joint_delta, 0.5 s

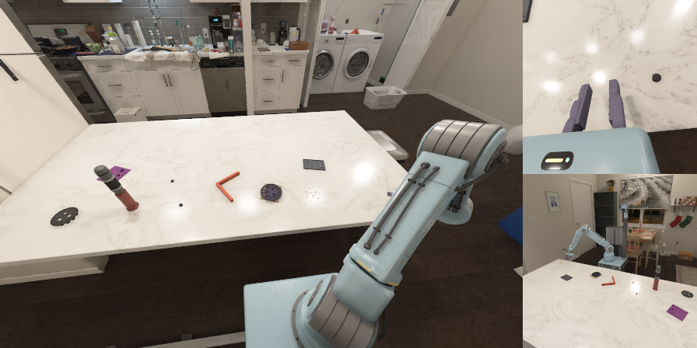R joints 48 43 -24 110 77 70 21, 417 -443 824, 79 -1 -62, -2 -100 0, 27. Torso joints 407. Base. Camera 21 175 1397, 71 -8 -70, -12 -99 0

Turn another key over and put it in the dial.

R566576494372525533547501
